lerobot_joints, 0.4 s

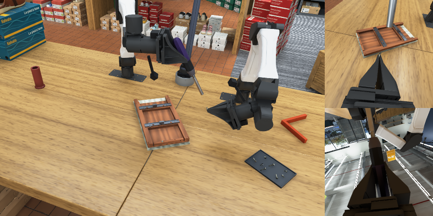R joints 31 15 93 -27 22 9, 384 84 317, -16 99 6, -99 -16 2, 27. L joints -13 14 118 53 29 77, 375 197 127, 15 -86 -48, -99 -11 -11, 1. Camera 1211 289 725, -77 -26 -59, -34 94 3
{"right_j1.pos": 31.3, "right_j2.pos": 14.9, "right_j3.pos": 93.5, "right_j4.pos": -27.1, "right_j5.pos": 22.3, "right_j6.pos": 9.0, "right_grip.pos": 36, "left_j1.pos": -12.7, "left_j2.pos": 13.5, "left_j3.pos": 118.1, "left_j4.pos": 53.5, "left_j5.pos": 28.8, "left_j6.pos": 77.2, "left_grip.pos": 2}

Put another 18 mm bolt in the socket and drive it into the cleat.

{"right_j1.pos": 31.3, "right_j2.pos": 14.9, "right_j3.pos": 93.5, "right_j4.pos": -27.1, "right_j5.pos": 22.3, "right_j6.pos": 9.0, "right_grip.pos": 22, "left_j1.pos": -10.7, "left_j2.pos": 8.2, "left_j3.pos": 122.8, "left_j4.pos": 50.6, "left_j5.pos": 21.9, "left_j6.pos": 88.3, "left_grip.pos": 0}
